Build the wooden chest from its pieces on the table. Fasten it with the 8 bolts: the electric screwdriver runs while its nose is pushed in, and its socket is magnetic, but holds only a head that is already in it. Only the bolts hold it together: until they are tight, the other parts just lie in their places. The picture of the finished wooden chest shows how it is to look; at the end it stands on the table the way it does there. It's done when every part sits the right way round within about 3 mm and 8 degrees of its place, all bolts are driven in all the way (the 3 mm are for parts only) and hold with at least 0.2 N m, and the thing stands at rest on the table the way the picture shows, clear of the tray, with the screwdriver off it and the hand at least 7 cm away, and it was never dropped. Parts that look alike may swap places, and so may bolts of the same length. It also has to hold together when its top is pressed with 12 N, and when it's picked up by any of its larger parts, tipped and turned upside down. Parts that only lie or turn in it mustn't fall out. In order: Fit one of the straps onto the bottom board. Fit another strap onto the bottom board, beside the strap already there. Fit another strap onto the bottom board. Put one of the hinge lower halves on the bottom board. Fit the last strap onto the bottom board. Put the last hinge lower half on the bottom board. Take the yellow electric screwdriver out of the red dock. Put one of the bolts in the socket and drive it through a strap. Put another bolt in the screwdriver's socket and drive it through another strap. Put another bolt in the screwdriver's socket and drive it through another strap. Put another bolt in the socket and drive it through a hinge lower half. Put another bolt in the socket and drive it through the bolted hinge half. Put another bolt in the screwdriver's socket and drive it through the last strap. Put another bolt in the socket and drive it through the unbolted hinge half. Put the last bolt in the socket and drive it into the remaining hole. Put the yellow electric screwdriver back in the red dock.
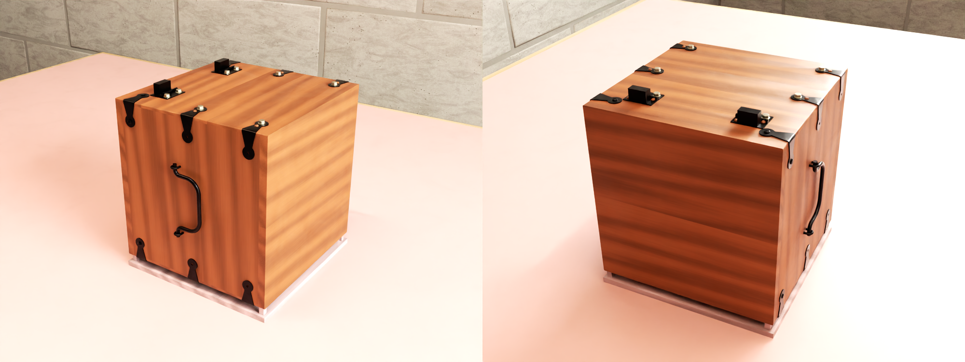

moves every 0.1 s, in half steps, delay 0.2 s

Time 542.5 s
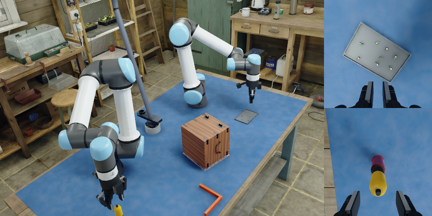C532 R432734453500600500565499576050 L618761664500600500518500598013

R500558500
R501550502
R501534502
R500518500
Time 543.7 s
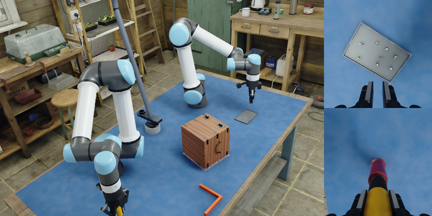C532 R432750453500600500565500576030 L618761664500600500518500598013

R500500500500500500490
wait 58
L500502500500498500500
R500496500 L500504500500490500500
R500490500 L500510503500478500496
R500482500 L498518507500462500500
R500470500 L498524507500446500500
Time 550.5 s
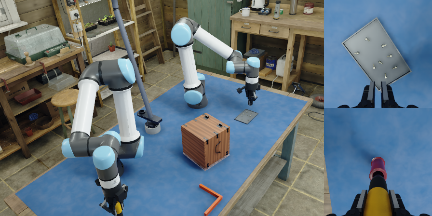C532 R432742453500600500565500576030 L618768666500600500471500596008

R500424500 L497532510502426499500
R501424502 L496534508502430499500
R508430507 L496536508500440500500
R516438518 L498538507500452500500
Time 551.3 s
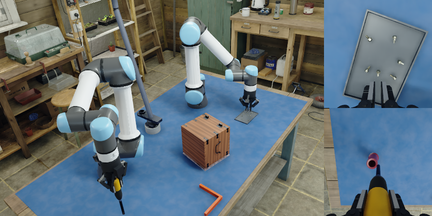C532 R436714458500600500566500575030 L616783669499600501408499539008

R566478580502504499500
R566480580502504499500
R566478580502504499500 L500500500
R566478580502504499500
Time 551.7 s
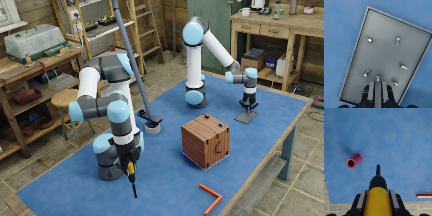C532 R450709475500600500568500573030 L616786669500600501407499538008

R567478577502504499500
R568480579502506499500
R568480579
R566478580500504497500
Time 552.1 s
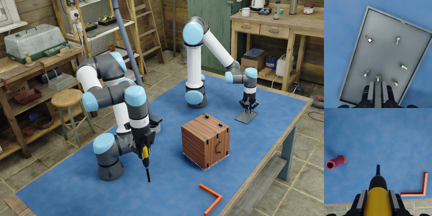C532 R464704492499600500571500571030 L616786669500600501407500538008

R566478580500504497500
R566478580502504499500
R565478579502504499500
R566478580502504499500
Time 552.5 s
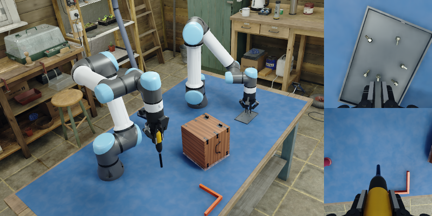C532 R478700510500600499573501569030 L616786669500600501407500538008

R568478579502504499500
R568478579502504499500
R567480577503504498500
R568478579503504498500
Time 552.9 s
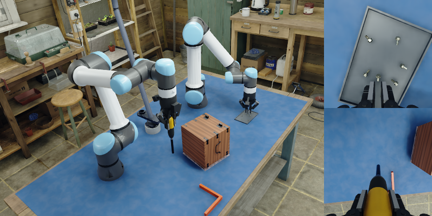C532 R493695527499600499575501566030 L616786669500600501407500538008

R566478580502504499500
R566478580502506499500
R568480579
R569482580502504499500
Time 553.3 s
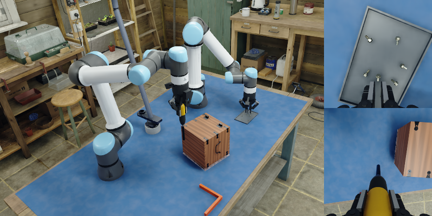C532 R507690544499600499577501564030 L616786669500600501407500538008

R568482579502504499500
R568480579502504499500
R569480580502504499500
R568480582502504499500
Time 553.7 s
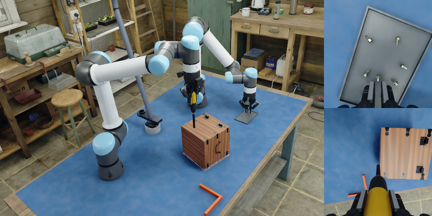C532 R521686562500600500579501561030 L616786669500600501407500538008

R566480580502504499500
R564482574502504499500
R559484568503504500500
R549486554503504500500
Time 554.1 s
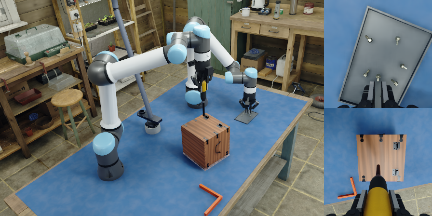C532 R535681579500600499581500558030 L616786669500600501407500538008

R532490536
R517496519
R508498507
hold
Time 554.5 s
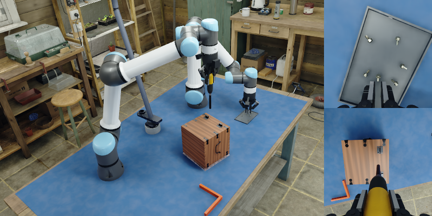C532 R544679589500600500582500557030 L616786669500600501407500538008

hold
hold
R500498500
hold
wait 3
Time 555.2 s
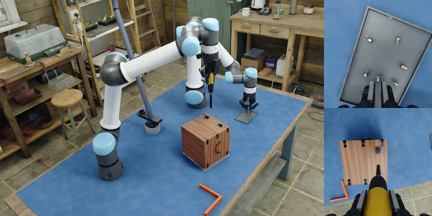C532 R545679590500600500582500557030 L616786669500600500407500538008

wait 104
L500504500500506500500
L500508500500512500500
L500510500
L500508500
L500508500
L500506500
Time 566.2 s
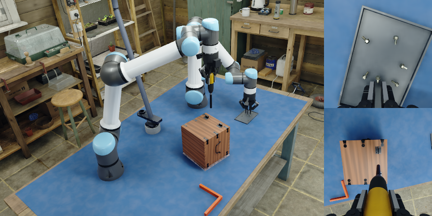C532 R545679590500600500582500557030 L616787669500600500410499543008

L500504500
hold
L500502500
hold
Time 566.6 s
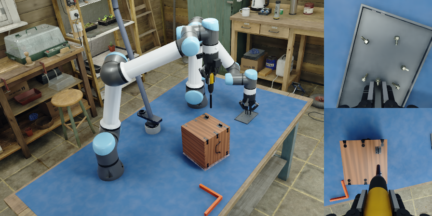C532 R545679590500600500582500557030 L616788669500600500409499543008

hold
hold
hold
hold
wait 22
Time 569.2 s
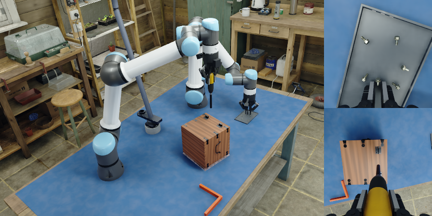C532 R545679590500600500582500557030 L616788669500600500409500543008

hold
hold
hold
hold
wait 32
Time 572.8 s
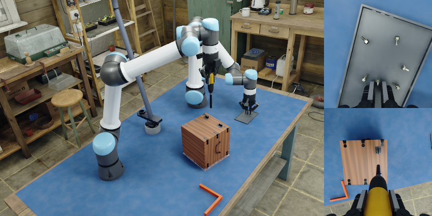C532 R545679590500600500582500557030 L616788669500600500409500543008

hold
hold
hold
hold
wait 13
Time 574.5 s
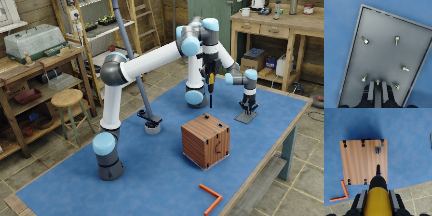C532 R545679590500600500582500557030 L616788669500600500409500543008

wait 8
L500502500500500500495
hold
L500502500500500500493
hold
hold
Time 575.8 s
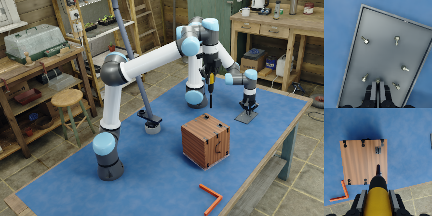C532 R545679590500600500582500557030 L617788669500600500410500543002

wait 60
L500500500
L500494500
L499480498501502502500
L495460494500506507500
L487440487498512514500
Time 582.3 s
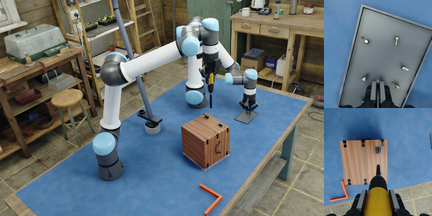C532 R545679590500600500582500557030 L616787669500600500410500543002

L480422477499518521500
L473410468498524530500
L467406460496526534500
L461408452494528535500
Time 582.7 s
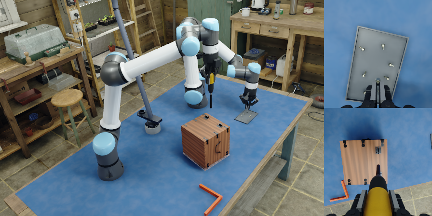C532 R545679590500600500582500557030 L613774665489599500415490552002

L453416445491528537500
L449422441489528539500
L446428433489528539500
L442434428486526538500
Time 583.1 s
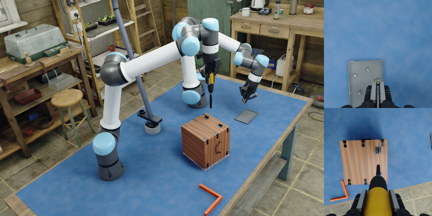C532 R545679590500600500582500557030 L604754655465594500432475569002

L440442425485524539500
L438448422484524538500
L435454419481524537500
L434458417479522539500
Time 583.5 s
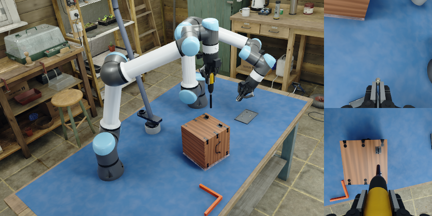C532 R545679590500600500582500557030 L592741639443582501455467583002

L433466415479520539500
L432472414476518538500
L432476414476516538500
L432478414475514537500
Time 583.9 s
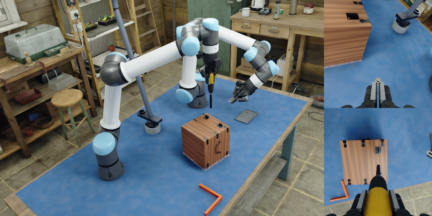C532 R545679590500600500582500557030 L577732622424565502478471593002

L433484413474512538500
L434488414474512538500
L435492421476510534500
L436492433479506529500
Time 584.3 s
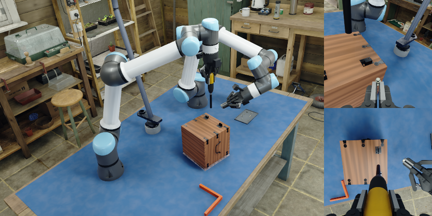C532 R545679590500600500582500557030 L563728603410544502495485599002

L446494453485502519500
L458494472490500513500
L475496487
L486498495
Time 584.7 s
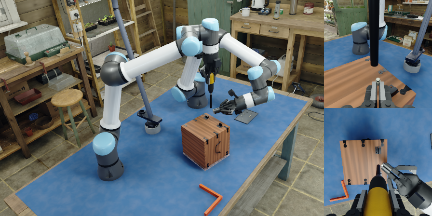C532 R545679590500600500582500557030 L550727591404528502501499600002

hold
hold
hold
hold
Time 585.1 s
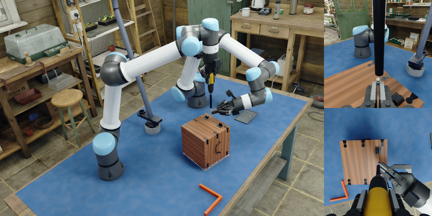C532 R545679590500600500582500557030 L547726590404526501501500600002

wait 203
R500500500
R500502500
R499506498
R498508497
R496508498
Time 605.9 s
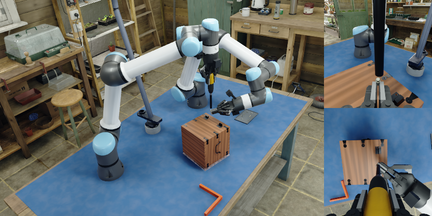C532 R545679590500600500582500557030 L547726590404526501501500600002

hold
hold
hold
hold
